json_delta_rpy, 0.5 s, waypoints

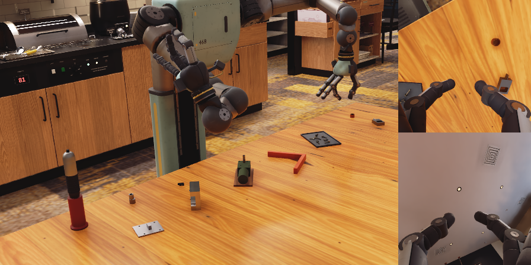R 510 -473 482, -47 -15 87, -87 24 -43, 28, tips 0 -24 145, 23 102 129, 0 22 146, -23 102 129. L 407 444 116, 0 -1 -100, 48 88 -1, 29, tips 0 24 145, 23 -102 129, 0 -22 146, -23 -103 129. Base. Camera 1540 -1261 660, -73 60 -32, 65 76 -6

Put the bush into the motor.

{"right": {"position": {"x": 17.8, "y": 62.0, "z": 3.8}, "rotation": {"roll": -28.4, "pitch": 10.1, "yaw": 5.2}, "grip": 0.24, "thumb": {"thumb_x": 0.0, "thumb_y": -0.9, "thumb_z": 0.2}, "index": {"index_x": 0.0, "index_y": 0.4, "index_z": -0.4}, "middle": {"middle_x": 0.0, "middle_y": 1.0, "middle_z": 0.6}, "ring": {"ring_x": 0.0, "ring_y": 0.4, "ring_z": -0.4}}, "left": {"position": {"x": -17.1, "y": 86.6, "z": -59.4}, "rotation": {"roll": 0.7, "pitch": 0.0, "yaw": 26.6}, "grip": 0.24, "thumb": {"thumb_x": 0.0, "thumb_y": 0.1, "thumb_z": 0.2}, "index": {"index_x": 0.0, "index_y": -0.9, "index_z": 0.1}, "middle": {"middle_x": 0.0, "middle_y": -1.3, "middle_z": 0.2}, "ring": {"ring_x": 0.0, "ring_y": -0.8, "ring_z": 0.1}}}
